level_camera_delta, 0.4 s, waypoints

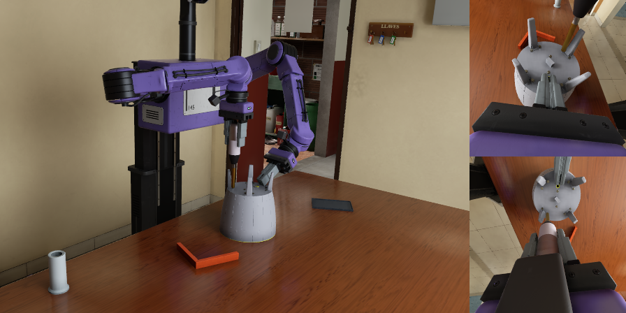R 13 325 1403, 0 100 0, 80 0 -60, 36. L 107 459 1448, -61 57 -55, -67 0 75, 2. Base. Camera 619, 1 26 97, 100 -4 0

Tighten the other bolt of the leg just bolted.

R500501501500500500489 L500503500501500500504
